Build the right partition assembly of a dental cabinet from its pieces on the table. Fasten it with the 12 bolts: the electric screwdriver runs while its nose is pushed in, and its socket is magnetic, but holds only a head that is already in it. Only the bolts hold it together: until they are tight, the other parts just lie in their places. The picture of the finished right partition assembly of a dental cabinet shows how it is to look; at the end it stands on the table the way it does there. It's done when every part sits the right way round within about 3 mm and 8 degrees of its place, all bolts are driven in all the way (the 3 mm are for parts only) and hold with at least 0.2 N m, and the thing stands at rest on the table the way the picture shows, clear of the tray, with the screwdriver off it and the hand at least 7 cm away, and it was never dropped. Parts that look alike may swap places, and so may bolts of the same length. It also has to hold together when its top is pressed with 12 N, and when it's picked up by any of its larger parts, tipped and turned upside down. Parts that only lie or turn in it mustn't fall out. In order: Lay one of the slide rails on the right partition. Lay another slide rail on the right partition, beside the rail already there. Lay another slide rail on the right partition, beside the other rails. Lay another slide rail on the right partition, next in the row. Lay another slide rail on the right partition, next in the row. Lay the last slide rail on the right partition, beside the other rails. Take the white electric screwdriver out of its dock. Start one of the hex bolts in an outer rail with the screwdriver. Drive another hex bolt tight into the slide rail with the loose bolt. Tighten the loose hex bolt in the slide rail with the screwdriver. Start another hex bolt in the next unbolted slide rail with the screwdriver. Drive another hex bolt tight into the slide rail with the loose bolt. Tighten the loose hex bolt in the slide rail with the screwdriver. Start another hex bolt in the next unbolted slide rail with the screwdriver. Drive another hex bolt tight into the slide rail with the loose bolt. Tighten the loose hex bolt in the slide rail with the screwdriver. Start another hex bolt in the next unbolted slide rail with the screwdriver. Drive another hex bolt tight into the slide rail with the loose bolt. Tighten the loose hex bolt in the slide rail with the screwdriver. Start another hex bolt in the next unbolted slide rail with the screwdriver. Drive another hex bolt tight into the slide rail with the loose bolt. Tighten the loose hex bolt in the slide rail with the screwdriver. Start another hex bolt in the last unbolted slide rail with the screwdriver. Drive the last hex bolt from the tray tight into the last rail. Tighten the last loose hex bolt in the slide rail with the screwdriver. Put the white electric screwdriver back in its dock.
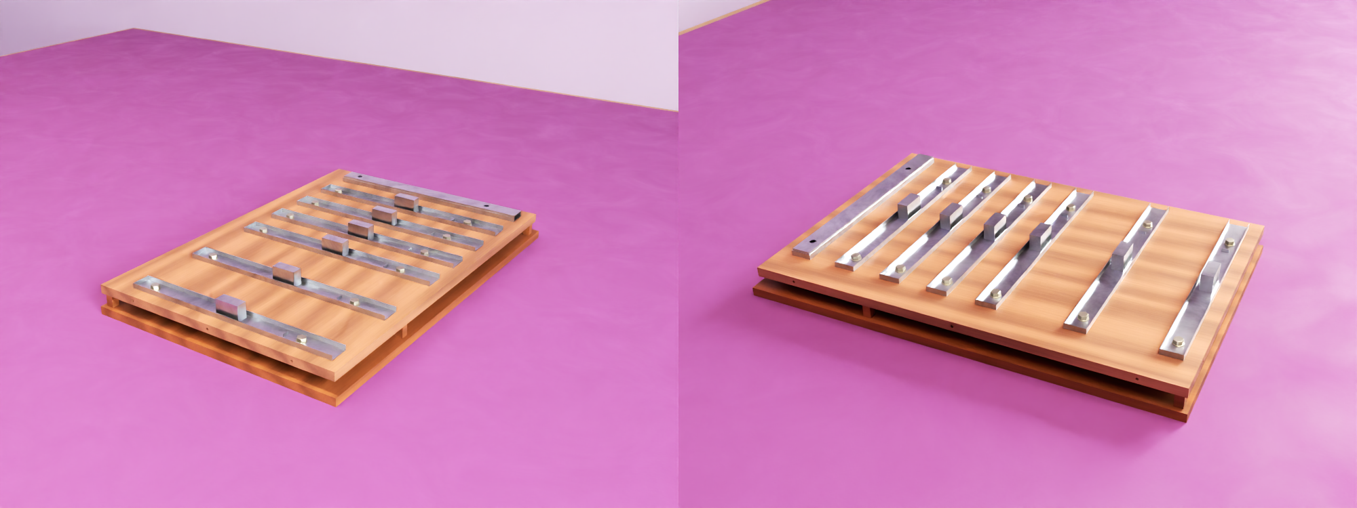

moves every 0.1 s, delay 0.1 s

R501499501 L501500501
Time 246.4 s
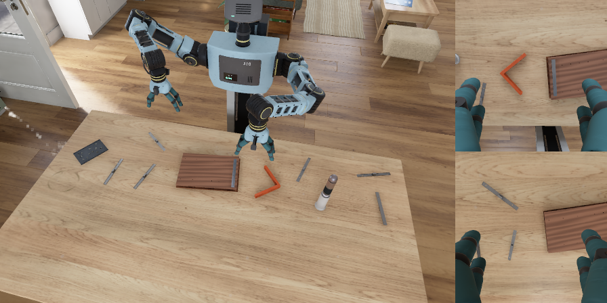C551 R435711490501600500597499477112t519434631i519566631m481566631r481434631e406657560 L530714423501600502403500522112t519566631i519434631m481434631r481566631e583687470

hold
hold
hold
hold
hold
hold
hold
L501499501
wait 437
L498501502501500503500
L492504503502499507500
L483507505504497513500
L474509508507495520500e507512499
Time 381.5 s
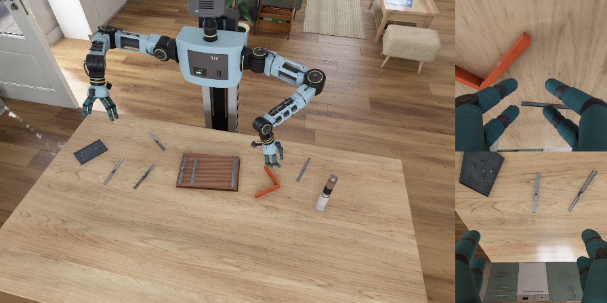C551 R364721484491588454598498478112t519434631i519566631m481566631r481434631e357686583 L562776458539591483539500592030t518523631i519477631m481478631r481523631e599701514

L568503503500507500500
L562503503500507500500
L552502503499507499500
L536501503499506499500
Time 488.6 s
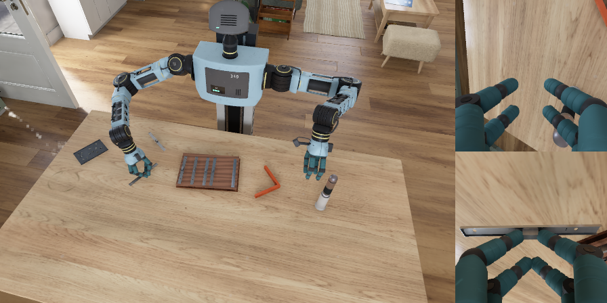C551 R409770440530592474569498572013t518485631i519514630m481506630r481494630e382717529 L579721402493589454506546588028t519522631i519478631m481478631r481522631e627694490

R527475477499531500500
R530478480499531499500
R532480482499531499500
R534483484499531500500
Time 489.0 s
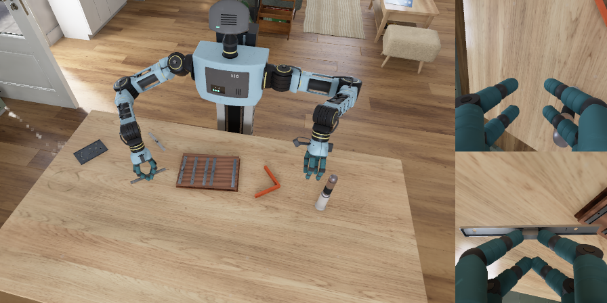C551 R417762431519592464590499544013t518485631i519514630m481506630r481494630e384719522 L579721402493589454506546588028t519522631i519478631m481478631r481522631e627693490

R537485487500531500500
R540487490500532500500
R542488492499533500500
R545490495499534500500
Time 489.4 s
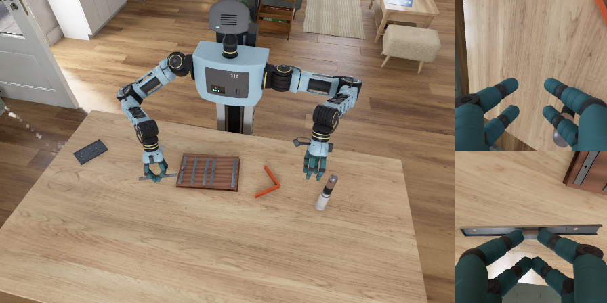C551 R429757426505592460600499509013t518485631i519514630m481506630r481494630e390722512 L579721402493589454506546588028t519522631i519478631m481478631r481522631e627693490

R548493498499535500500
R549496502499535500500
R549498505499534500500
R546500508500532500500e541505465
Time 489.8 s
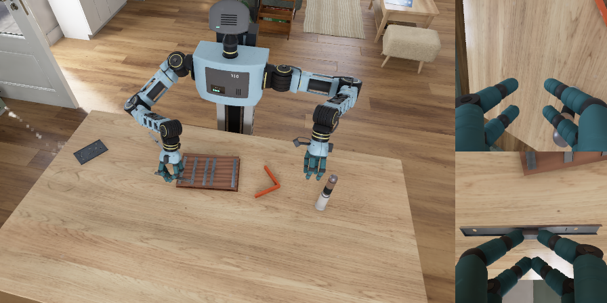C551 R445755424489591461595499470013t518485631i519514630m481506630r481494630e401727498 L579721402493589454506546588028t519522631i519478631m481478631r481522631e627693490

R542502510500529499500e535497469
R538504512500527500500e530490472
R536506513500526500500e528487475
R536508515500526500500e529487477
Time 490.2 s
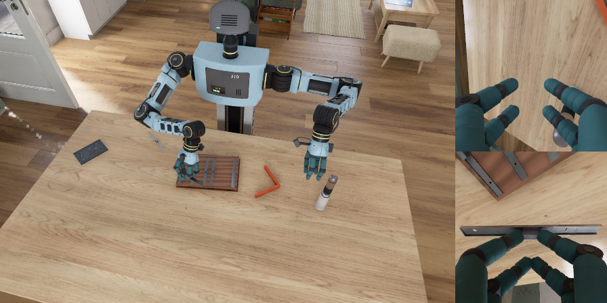C551 R460756427476591467579499439013t518485631i519514630m481506630r481494630e413727488 L580721402493589454506546588028t519522631i519478631m481478631r481522631e627694490

R535510516500526499500e530489480
R535513519500527499500e531489482
R535515522499528499500e531487483
R536517526499529500500e531487484
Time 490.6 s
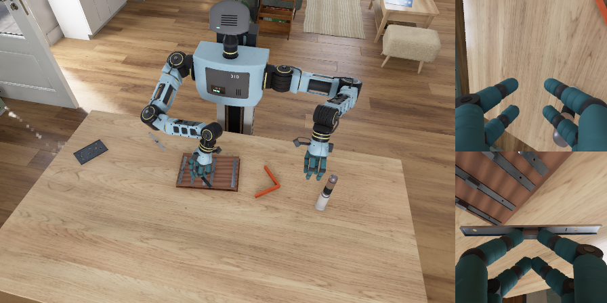C551 R472759431467591476557499418013t518485631i519514630m481506630r481494630e423723480 L580721402493589454506546588028t519522631i519478631m481478631r481522631e627694490

R536520529500531500500e533490486
R536523533500532499500e534496490
R535526536500533499500e533501495
R531526536500530499500e528503497
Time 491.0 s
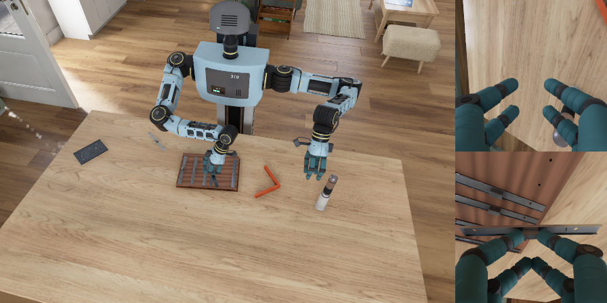C551 R484766440460591488526499403013t518485631i519514630m481506630r481494630e434720476 L580721402493589454506546588028t519522631i519478631m481478631r481522631e627694490

R524523533500526499500e522502499
R516516525500519499500
hold
R503504507
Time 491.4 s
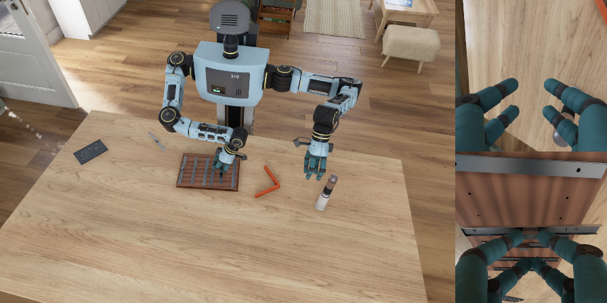C551 R493774450458591500495498400013t518485631i519514630m481506630r481494630e442721475 L580721402493589454506546588028t519522631i519478631m481478631r481522631e627693490

hold
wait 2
R499499501500500500500
hold
hold
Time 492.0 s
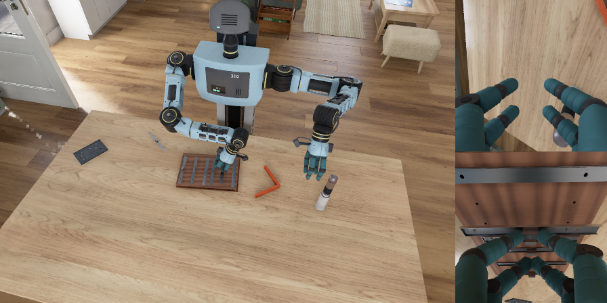C551 R494775452459591502491498400013t518485631i519514630m481506630r481494630e443721475 L580721402492589454506546588028t519522631i519478631m481478631r481522631e627693490

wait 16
Ri500491496
hold
hold
hold
Ri500491497
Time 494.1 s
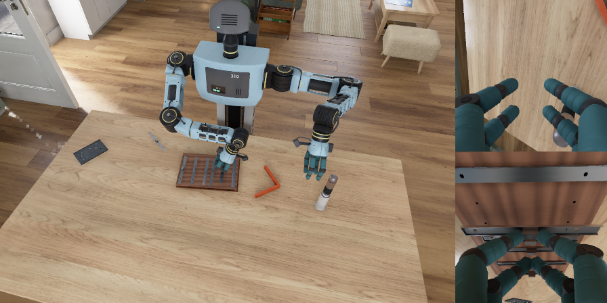C551 R494775452459591502491498400013t518485631i519514630m481506630r481494630e443721475 L580721402493589454506546588028t519522631i519478631m481478631r481522631e627693490

hold
hold
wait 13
R498501501e499496498
R492508501500501500500e494494497
